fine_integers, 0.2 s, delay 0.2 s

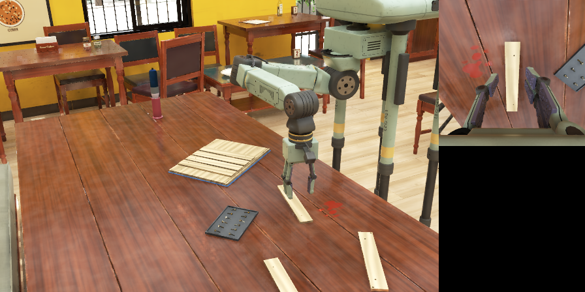R 598 336 72, 0 0 -100, 97 -23 0, 52. Base. Camera 1222 1294 690, -35 -85 -39, -92 40 -5
59816,33569,7163,-24613,-19510,16,5205,0,0,0

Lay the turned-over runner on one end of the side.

60030,34031,6764,-24601,-19502,-81,5207,-1,-13,1
